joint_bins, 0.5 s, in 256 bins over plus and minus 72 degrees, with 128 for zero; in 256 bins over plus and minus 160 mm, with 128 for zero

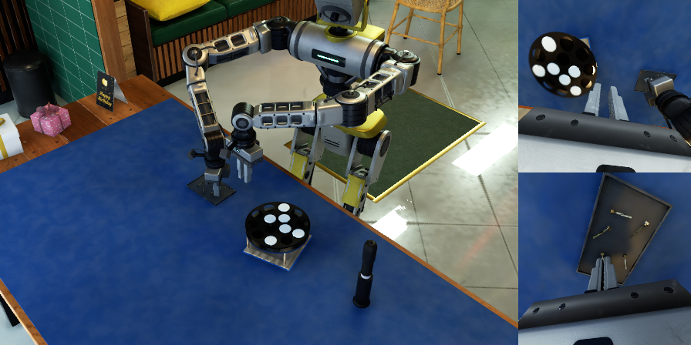R joints 83 38 -119 90 -97 56 120, 444 -207 16, 0 -1 -100, -91 -42 0, 2. L joints 93 -1 -97 58 -84 86 44, 515 -37 212, 1 0 -100, -25 -97 0, 16. Torso joints 434. Base. Camera 1542 733 1280, -63 -44 -64, -57 82 -1

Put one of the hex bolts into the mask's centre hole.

134 132 131 135 131 132 125 0 128 128 128 128 128 128 128 37 128 128 128 128
